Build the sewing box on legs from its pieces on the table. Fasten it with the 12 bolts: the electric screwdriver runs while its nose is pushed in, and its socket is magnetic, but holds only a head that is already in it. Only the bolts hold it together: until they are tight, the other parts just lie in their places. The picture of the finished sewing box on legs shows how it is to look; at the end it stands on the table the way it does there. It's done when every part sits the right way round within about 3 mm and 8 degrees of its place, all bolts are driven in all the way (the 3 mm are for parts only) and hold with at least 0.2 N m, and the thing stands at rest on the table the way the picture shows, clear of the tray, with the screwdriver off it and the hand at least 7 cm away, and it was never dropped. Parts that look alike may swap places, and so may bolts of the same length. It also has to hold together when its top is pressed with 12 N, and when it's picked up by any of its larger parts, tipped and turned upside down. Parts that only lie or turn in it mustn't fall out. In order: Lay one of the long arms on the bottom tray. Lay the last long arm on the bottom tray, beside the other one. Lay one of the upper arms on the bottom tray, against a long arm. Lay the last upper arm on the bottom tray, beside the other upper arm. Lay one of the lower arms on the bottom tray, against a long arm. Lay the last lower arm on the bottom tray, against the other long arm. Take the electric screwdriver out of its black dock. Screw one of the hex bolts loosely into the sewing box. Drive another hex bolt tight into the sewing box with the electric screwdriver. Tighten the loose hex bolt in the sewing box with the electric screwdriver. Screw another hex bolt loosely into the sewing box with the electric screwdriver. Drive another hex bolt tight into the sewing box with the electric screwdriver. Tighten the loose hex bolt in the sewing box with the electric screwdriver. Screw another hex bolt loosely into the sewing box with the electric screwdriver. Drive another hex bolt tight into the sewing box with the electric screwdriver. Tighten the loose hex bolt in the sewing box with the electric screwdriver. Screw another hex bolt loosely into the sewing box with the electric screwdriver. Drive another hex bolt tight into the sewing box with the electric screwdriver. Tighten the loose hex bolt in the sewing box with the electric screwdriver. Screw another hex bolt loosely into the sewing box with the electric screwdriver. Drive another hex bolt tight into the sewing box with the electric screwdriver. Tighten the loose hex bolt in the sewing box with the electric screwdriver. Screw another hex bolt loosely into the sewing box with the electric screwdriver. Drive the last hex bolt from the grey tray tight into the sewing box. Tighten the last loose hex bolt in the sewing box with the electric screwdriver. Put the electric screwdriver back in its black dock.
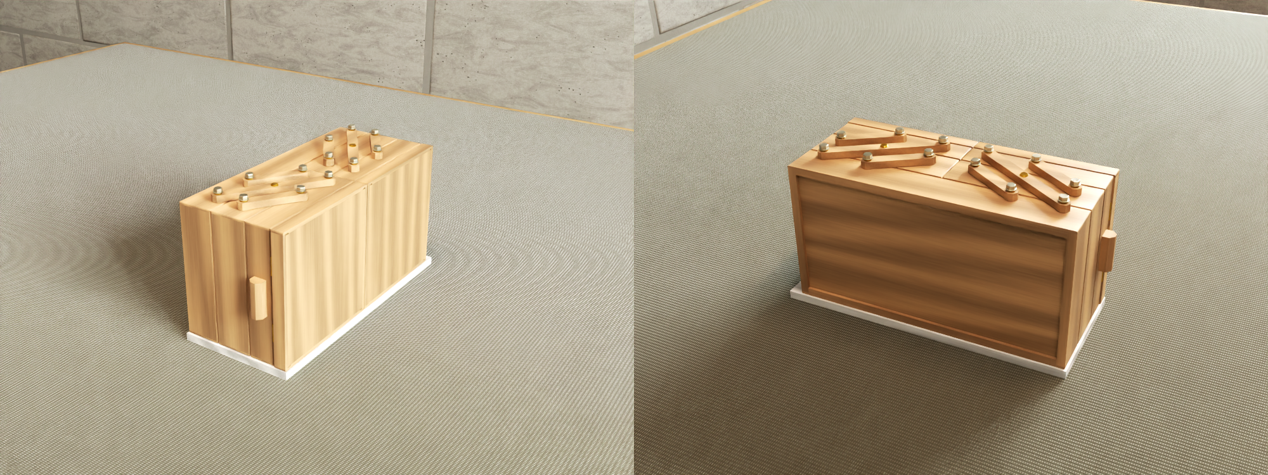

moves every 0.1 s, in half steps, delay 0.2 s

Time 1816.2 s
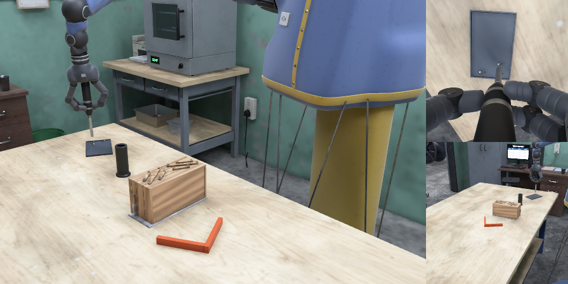C522 R383613617502600508403504474015t500476659i515516658m485513660e431482696

R504494500500500502500
hold
hold
hold
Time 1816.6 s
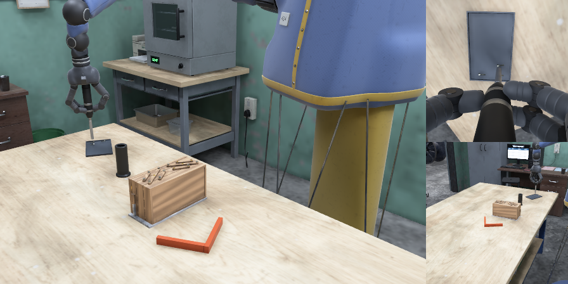C522 R383613617502600507403504476015t500476659i515516658m485513660e431483697

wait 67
Rt500512495
hold
hold
Ri500489493
hold
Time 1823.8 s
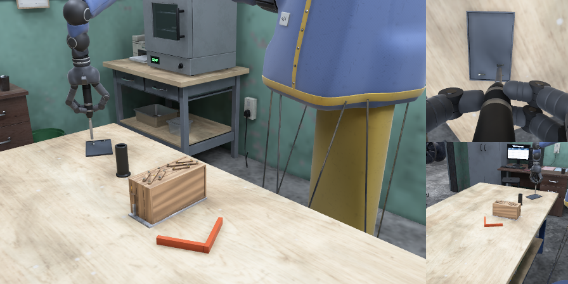C522 R383613617502600507403503475016t500476659i515516658m485513660e431483697

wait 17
R504498498
R506508496
R508518494
R508516496
R504508498
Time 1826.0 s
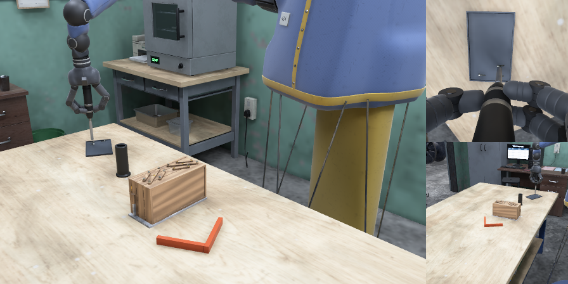C522 R384616616502600507403504476016t500476659i515516658m485513660e430484696

R504504498
R504502498500498500500t500512494
R506498498500492500500i500489494m500491496
R508498496500486500500e498498492
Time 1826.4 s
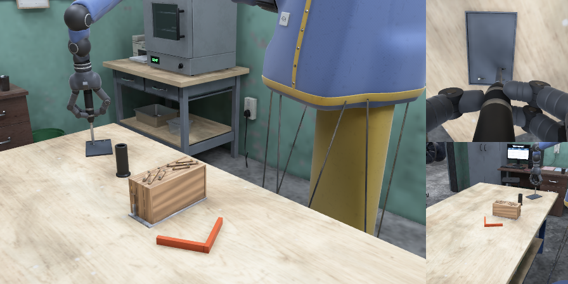C522 R384618616502600507403504475015t500476659i515516658m485513660e430485696

R510498492500476500500
R514498490500468500500
R516498488500466500500
R516498488500464500500e496494490
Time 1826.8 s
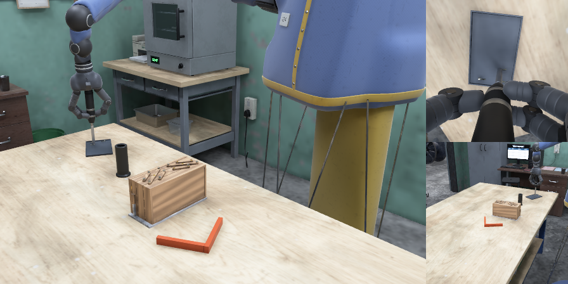C522 R386618615500600507409503459015t500476659i515516658m485513659e430484695

R516498488500464500500
R516498488500464500500
R516498490500464500500
R516498490500464498500e500516504
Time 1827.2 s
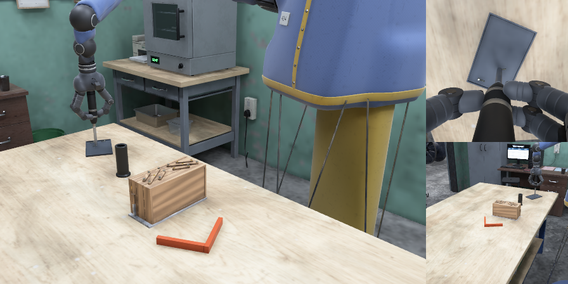C522 R389618612498600508423503436015t500476659i515516658m485513659e430482694

R514498490500464498500e500526510
R514498490500464500500
R514498488498464500500
R516498488500464500500
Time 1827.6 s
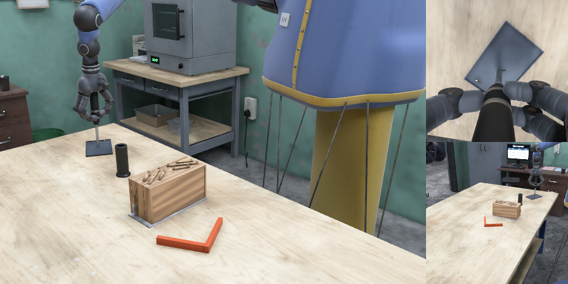C522 R391618611497600507441504419015t500476659i515516658m485513659e430484695

R516498488500464500500
R516498488500464500500e498496496
R514498490500464500500
R514498490498464498500m500492497
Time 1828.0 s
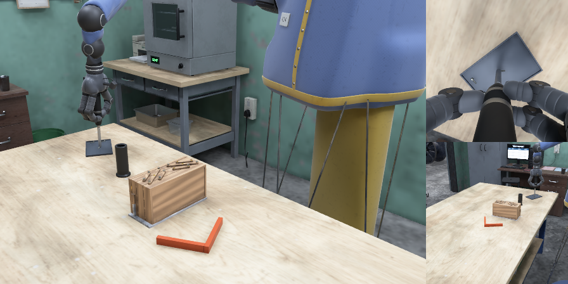C522 R394618608495600506465504406015t500476659i515516658m485513659e430483694

R514498490498464498500e502518510
R514496490500464500500e500528512
R514498490500466500500
R514498488500466500500
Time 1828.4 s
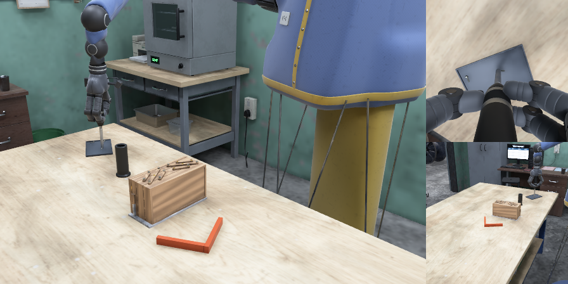C522 R397618606493600504496504400015t500476659i515516658m485513659e430485696

R516498488500464500500
R514498490500464500500
R514498490498464500500
R514498490498464500500
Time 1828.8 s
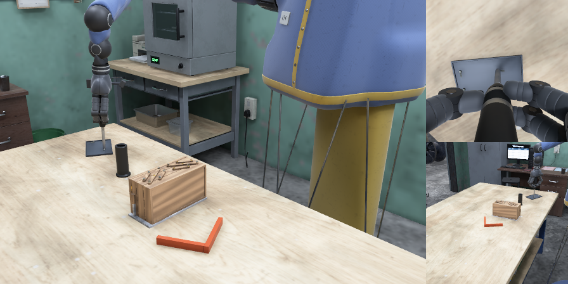C522 R399618604492600502519504402015t500476659i515516658m485513659e430485696

R514498490500464500500i500489493e502514506
R514498490500466498500e500524508
R514498490500472498500
R512498490500478500500
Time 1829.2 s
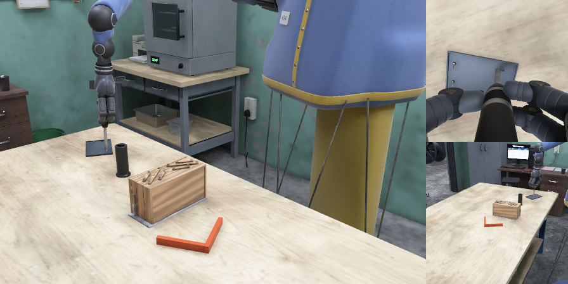C522 R402618602492600500545504411015t500477659i515516658m485513659e430487697

R516498488500486500500
R516496488500492500500
R510496492
hold
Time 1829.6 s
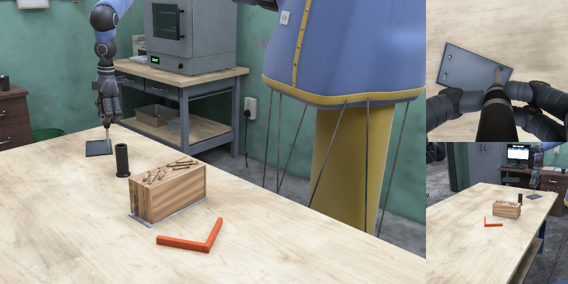C522 R404618600492600499557504418015t500477659i515516658m485513659e430487696

hold
hold
hold
R504498498
hold
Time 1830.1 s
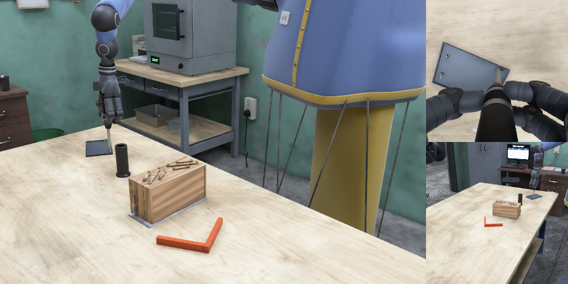C522 R405618600492600499558504419015t500476659i515516658m485513659e430487696

hold
hold
hold
hold
Rt500511495
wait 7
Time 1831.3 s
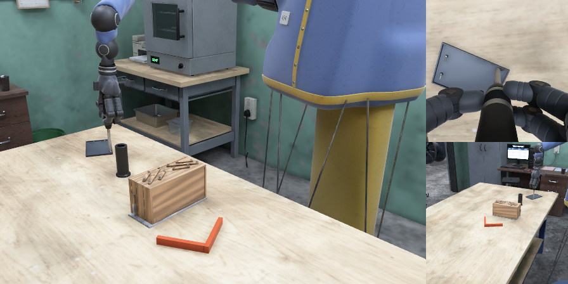C522 R405618600492600499558504419015t500476659i515516658m485513659e430487696

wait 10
Ri500488493
hold
hold
hold
hold
hold
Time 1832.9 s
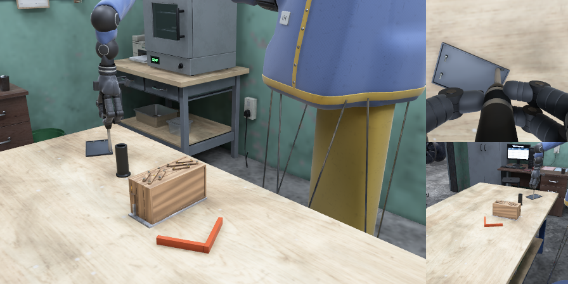C522 R405618600492600499558504419015t500476659i515516658m485513659e430487696

hold
hold
hold
hold
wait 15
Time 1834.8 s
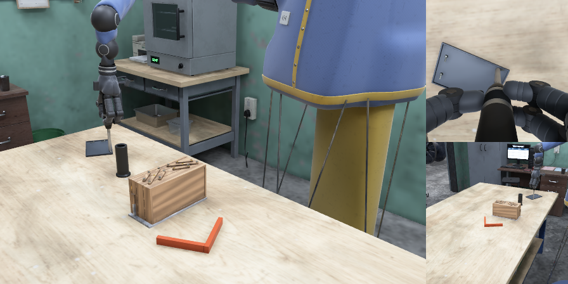C522 R405618600492600499558504419015t500476659i515516658m485513659e430487696

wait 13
Ri500488492
hold
R506498496
R508496494
R506490494t500511496
R504486496498502500500
R502486502496506498500
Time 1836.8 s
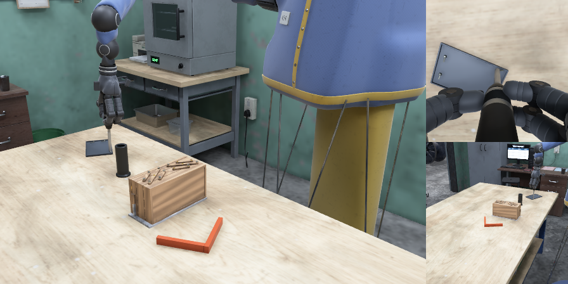C522 R406618599492600499558504419015t500476659i515516658m485513660e430487696

R500488506494512496500
R496490510492520494500
R496494512490526492500
R496496514488530490500
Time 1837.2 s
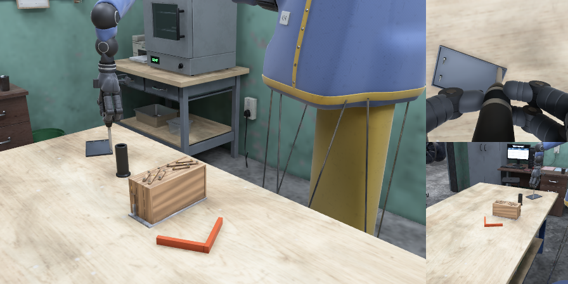C522 R405616600495600496550499414016t500476659i515516658m485513660e432488700

R494496514488532490500
R494498514490534490500
R494498514490534488500t500512494e517516534
R494498514488532486500
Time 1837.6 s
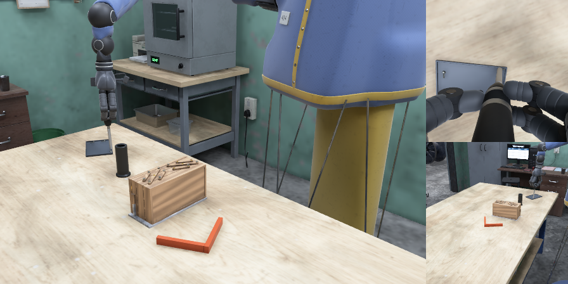C522 R403617603501599488528488405016t500476659i515516658m485513660e435492709

R496498516490532486500
R496498514490532486500
R494500514490532484500
R494500514492532484500e514516524
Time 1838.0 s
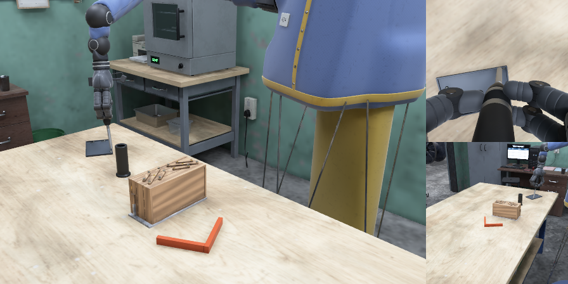C522 R402617606507598479502479402015t500476659i515516658m485513660e439496716

R496500512492530482500
R494502514492530482500
R494502516492530482500
R494500514492530480500i500488493
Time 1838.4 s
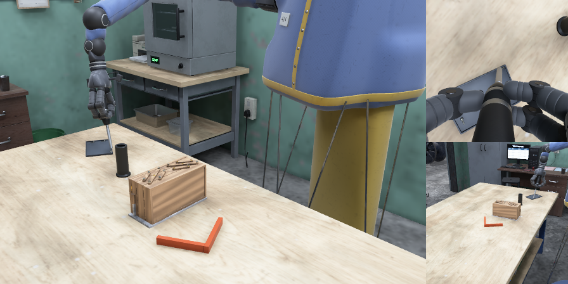C522 R400618609515595471476475406015t500476659i515516658m485513660e442499721

R496502514494530480500
R494504512494530480500e508514512
R496504514494530478500
R496504514494528476500
